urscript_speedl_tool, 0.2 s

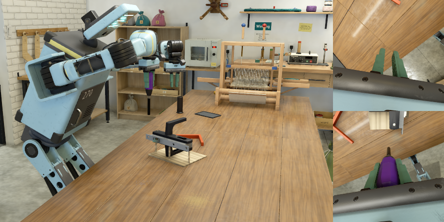R -78 318 1772, 0 100 -1, -49 0 -87, 33. L 46 369 2062, 0 100 0, -96 0 -27, 17. Base. Camera 637, 0 24 97, 100 -1 0

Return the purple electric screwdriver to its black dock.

speedl(in_tool([0.000, 0.000, 0.000, 0.00, 0.00, 0.00]), a=5) # right
rq_move(255) # right
speedl(in_tool([0.000, 0.000, 0.000, 0.00, 0.00, 0.00]), a=5) # left
rq_move(215) # left
set_base([-0.001, 0.107, 0.00])
